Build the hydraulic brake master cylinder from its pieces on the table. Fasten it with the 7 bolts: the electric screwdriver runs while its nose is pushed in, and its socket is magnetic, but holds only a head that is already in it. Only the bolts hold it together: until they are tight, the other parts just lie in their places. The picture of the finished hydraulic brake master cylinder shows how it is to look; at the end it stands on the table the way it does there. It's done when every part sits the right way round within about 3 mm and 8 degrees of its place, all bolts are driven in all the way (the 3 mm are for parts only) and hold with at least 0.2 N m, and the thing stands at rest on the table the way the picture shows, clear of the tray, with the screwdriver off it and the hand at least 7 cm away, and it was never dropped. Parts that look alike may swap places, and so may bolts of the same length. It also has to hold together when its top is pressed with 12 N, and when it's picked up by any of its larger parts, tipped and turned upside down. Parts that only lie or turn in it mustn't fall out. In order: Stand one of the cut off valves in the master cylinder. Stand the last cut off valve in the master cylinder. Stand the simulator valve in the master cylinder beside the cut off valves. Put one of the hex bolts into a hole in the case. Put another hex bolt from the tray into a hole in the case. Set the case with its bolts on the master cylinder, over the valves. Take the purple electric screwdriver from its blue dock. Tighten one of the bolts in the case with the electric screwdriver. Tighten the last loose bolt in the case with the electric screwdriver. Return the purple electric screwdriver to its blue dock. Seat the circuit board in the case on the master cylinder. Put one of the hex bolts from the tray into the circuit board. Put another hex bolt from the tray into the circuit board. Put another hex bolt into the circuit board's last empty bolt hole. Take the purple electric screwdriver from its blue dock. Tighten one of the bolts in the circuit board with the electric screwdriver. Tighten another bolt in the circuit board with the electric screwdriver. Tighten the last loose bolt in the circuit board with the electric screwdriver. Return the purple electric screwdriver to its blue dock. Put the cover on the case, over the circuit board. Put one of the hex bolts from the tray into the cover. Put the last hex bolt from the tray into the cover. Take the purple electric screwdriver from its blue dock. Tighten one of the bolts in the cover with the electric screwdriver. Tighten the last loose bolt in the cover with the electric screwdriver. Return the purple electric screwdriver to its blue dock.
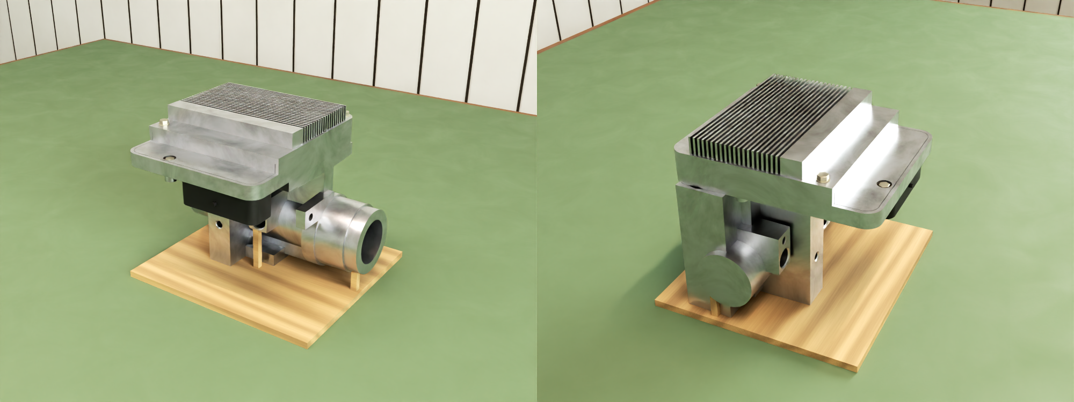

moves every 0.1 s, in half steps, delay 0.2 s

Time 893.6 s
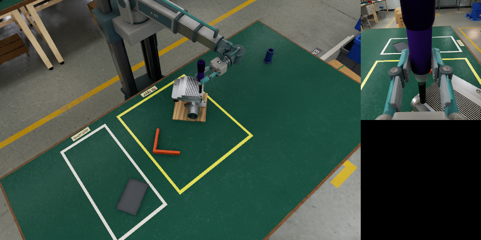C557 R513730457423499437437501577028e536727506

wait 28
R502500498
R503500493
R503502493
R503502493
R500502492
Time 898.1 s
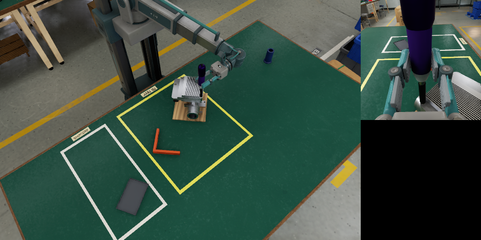C557 R514733453423500436436501577028e537729503

R500498500
hold
hold
hold
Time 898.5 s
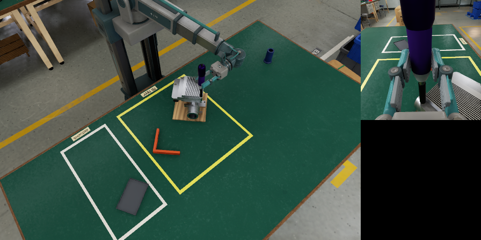C557 R514733453423500436436501577028e537729503

hold
R500502500
hold
R500506500
R502506500
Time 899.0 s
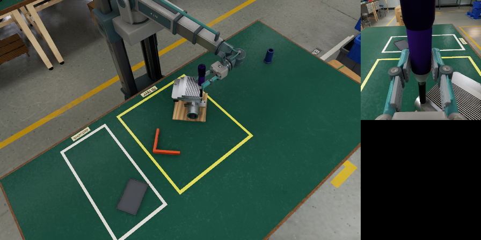C557 R514733453423500436436501577028e537729503

hold
R502504502
R500504502
R498504502
